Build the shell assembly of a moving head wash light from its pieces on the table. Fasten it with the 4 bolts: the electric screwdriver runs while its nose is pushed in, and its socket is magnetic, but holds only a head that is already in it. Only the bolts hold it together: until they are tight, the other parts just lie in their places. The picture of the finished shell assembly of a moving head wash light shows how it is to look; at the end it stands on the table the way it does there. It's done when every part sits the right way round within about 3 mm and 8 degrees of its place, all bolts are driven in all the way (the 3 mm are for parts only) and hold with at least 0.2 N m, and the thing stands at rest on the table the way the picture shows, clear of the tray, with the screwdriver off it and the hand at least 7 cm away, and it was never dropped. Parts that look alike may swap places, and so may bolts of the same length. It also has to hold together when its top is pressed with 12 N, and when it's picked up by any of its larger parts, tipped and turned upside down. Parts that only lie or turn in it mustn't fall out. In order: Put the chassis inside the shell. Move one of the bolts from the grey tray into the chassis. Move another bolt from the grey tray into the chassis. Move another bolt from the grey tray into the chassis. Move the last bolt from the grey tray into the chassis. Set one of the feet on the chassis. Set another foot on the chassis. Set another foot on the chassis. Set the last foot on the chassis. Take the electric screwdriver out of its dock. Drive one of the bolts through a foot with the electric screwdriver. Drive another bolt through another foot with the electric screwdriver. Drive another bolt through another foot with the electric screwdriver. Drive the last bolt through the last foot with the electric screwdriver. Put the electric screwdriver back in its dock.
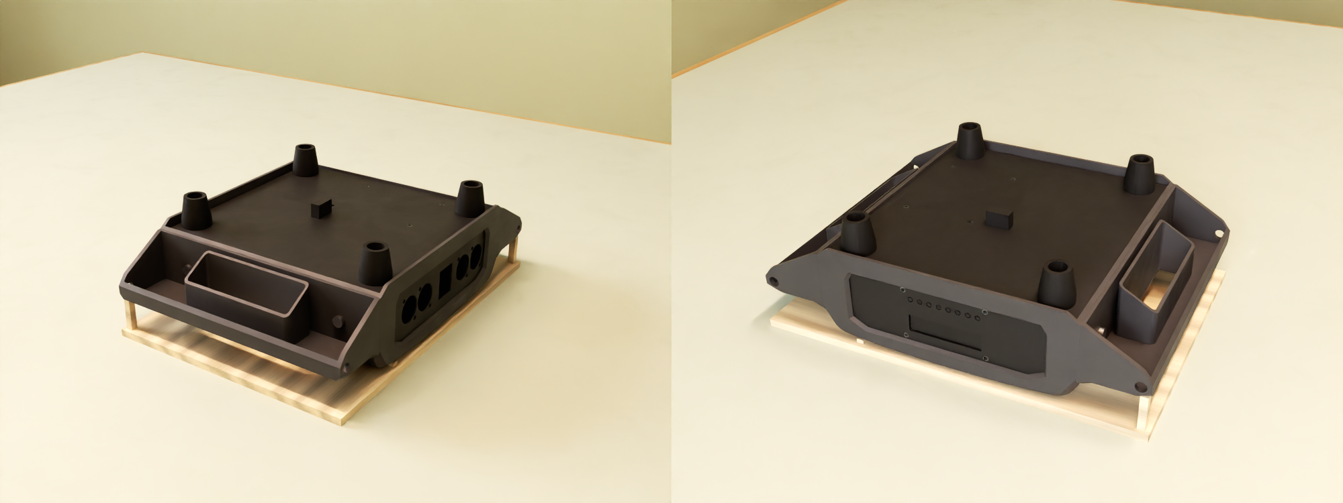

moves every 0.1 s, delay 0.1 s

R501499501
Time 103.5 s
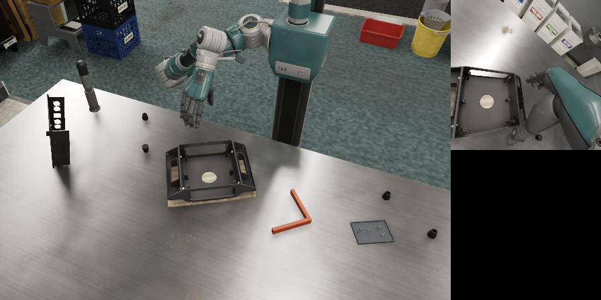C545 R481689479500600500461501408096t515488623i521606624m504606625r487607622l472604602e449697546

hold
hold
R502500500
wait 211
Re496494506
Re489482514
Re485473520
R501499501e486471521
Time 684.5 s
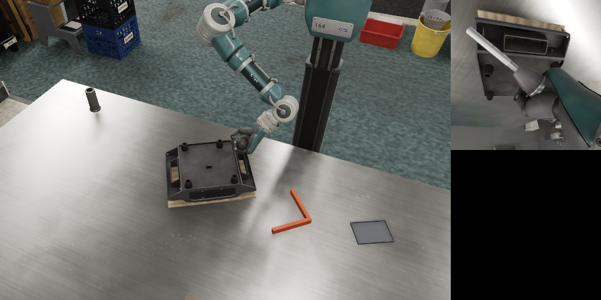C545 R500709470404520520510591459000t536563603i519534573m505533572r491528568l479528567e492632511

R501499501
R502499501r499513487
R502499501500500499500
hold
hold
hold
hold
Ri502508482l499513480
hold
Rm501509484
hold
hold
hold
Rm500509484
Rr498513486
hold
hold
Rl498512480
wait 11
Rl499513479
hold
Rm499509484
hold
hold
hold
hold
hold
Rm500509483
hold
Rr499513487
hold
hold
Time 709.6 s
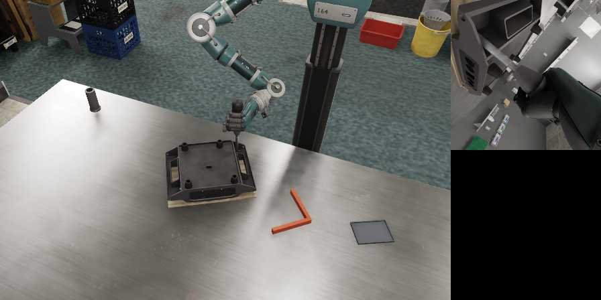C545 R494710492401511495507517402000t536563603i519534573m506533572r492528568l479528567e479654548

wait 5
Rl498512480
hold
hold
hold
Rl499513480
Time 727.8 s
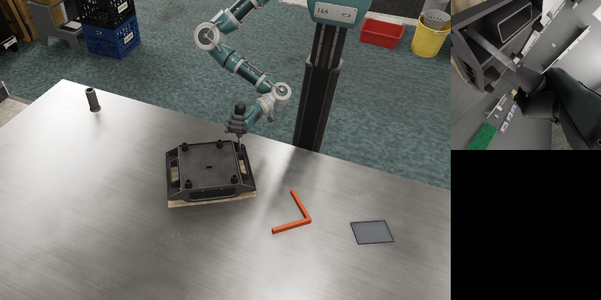C545 R496710490401511507495517402000t536563603i519534573m506533572r491528568l479528567e486667556

R501500494499484500500m500509484
R501500495499484501500
R501499494500483501500
R501499494500483501500l499513480
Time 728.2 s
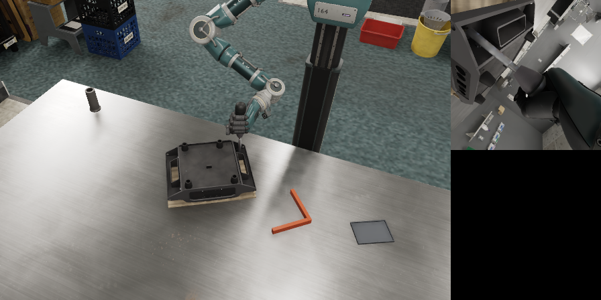C545 R496710487402511485517517403000t536563603i519534573m506533572r491528568l478528566e481663560

R501499494500483500500e488482509
R503499495500483500500l500513480
R503499495500483501500l499513480
R504499495499483501500
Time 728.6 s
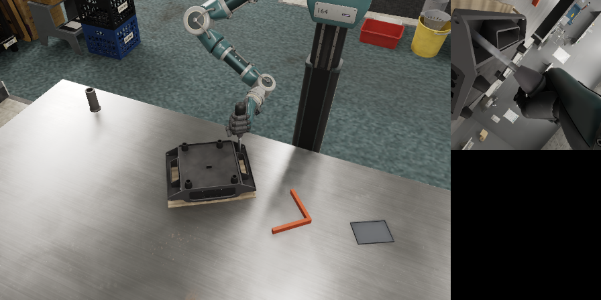C545 R497710483408512462540517410000t536563603i519534573m506533572r491529568l479528567e476656564

R504499495499484500500
R504499494500484500500
R504500494500483500500i502509482
R504500495500484500500
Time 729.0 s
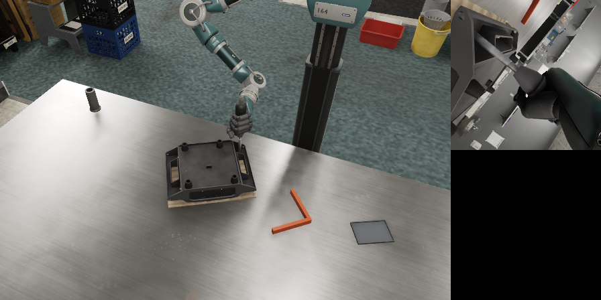C545 R499710480420511441560517421000t536563603i519534572m506533572r491529568l479528567e473650569

R503500498500489500500
R502500499
Ri502509483
Rr499513487
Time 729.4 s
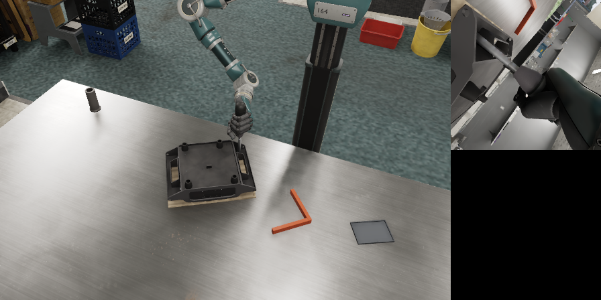C545 R500710479428512432569516430000t536563603i520534572m506533572r491529568l479528567e471646571

hold
hold
R502500500499496501500e498496499
R504499498499490501500
R505499497500485501500
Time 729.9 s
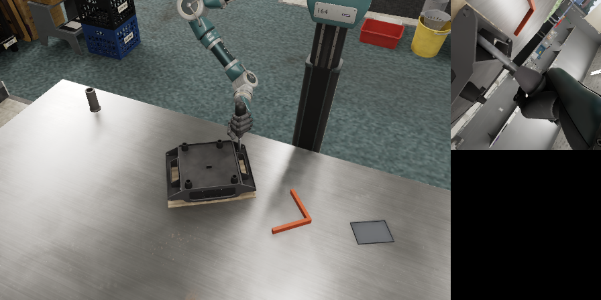C545 R500710478431511429572516432000t536563603i520534572m506533572r491529568l479528567e471646571

R505499497500484500500
R505499498499483500500
R506499499499483500500
R505499500500483501500
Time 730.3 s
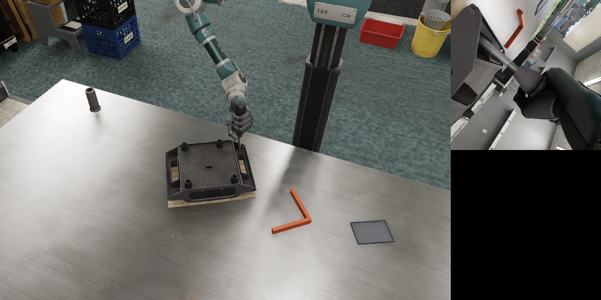C545 R503710477449511415586516451000t536563603i520534572m506533572r491529568l479528567e469641574

R506499499500483501500i502509484l498512480
R507499499500483500500m499509484
R508500500500483500500
R508500500500484500500e497489490
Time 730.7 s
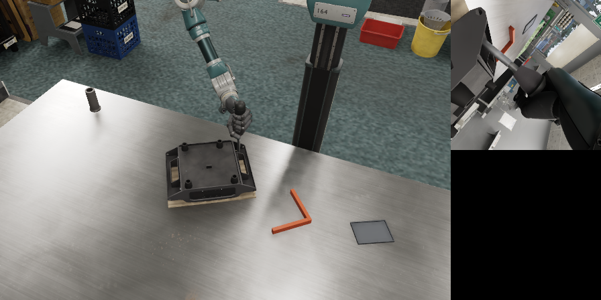C545 R506710476471511405595516472000t536563603i520534572m505533572r492529568l478528566e468638575

R507499501500484500500m500509484
R507499501500483500500
R507499502500483500500r498513488l499513480
R506499502500487501500
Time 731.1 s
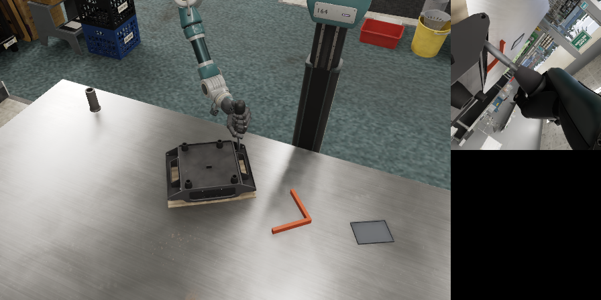C545 R509710476494511401599516495000t536563603i520534572m505533572r491529568l478528566e467634570

R504499501500493501500
R503499500500498500500i501510484
R502499500
hold
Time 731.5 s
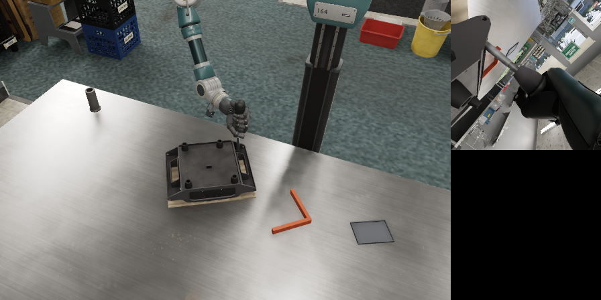C545 R510710477502511401599516504000t536563603i519534572m505533572r491529568l479528566e467632567

hold
Ri502510485l499513479
hold
Rm501509484
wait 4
Rm500509484
hold
Rr499513487
hold
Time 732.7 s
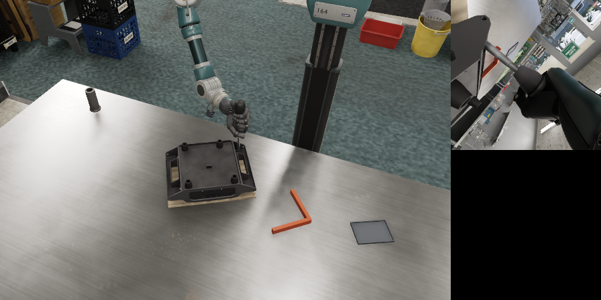C545 R510710477502511401599516504000t536563603i520534572m506533572r491529568l479528566e467632567

hold
Rl499513479
hold
hold
hold
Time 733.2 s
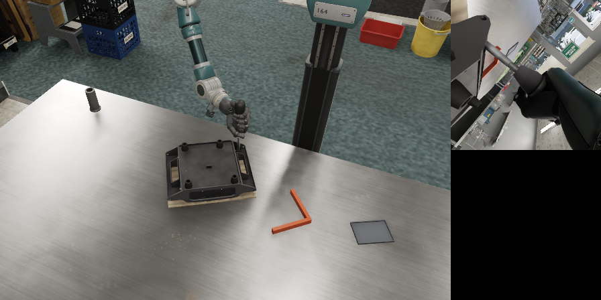C545 R510710477502511401599516504000t536563603i520534572m506533572r492529568l479528566e467632567

hold
hold
hold
hold
hold
